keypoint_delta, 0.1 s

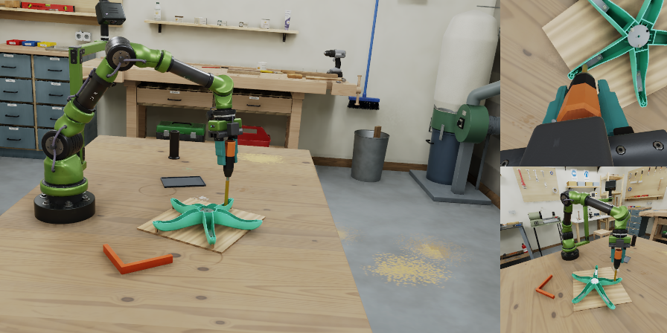R -37 453 1489, 12 98 -13, -73 0 -68, 36. Camera 626, 2 30 95, 100 -7 0

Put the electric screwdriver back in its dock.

R499497499494500495509500507
